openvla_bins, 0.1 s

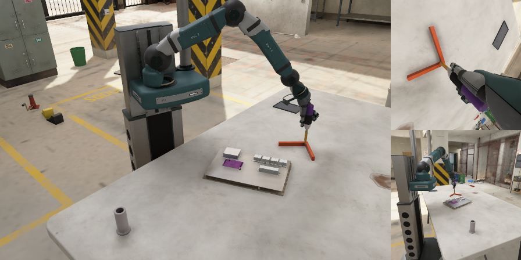R 537 -38 1424, 64 72 -27, 21 18 96, 0, tips 71 92 79, 22 52 86, 5 43 73. Base. Camera 815, -4 -88 -48

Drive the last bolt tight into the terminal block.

128 128 128 128 128 128 0 128 128 128 128 128 128 128 128 128 128 128 128
